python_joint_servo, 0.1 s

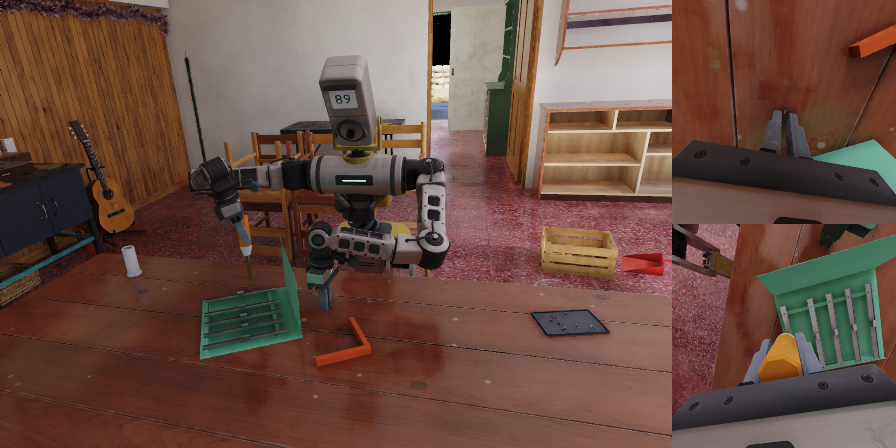R joints 90 70 -70 115 -66 103 111, 347 -266 951, -12 23 -97, 88 48 1, 33. L joints 65 8 -76 96 -114 101 166, 379 -33 775, -1 0 -100, 99 -11 0, 9. Torso joints 300. Base. Camera 1347 304 1417, -89 -27 -37, -26 96 -6
right.servo_j([1.566, 1.230, -1.219, 2.001, -1.159, 1.798, 1.935])
right.gripper.move(0.033)
left.servo_j([1.135, 0.146, -1.325, 1.673, -1.988, 1.771, 2.894])
left.gripper.move(0.009)
torso.move(0.300)
base.move(0.000, 0.000, 0.000)

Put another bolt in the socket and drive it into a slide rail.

right.servo_j([1.567, 1.230, -1.217, 2.000, -1.156, 1.800, 1.934])
right.gripper.move(0.023)
left.servo_j([1.129, 0.147, -1.332, 1.670, -1.996, 1.763, 2.892])
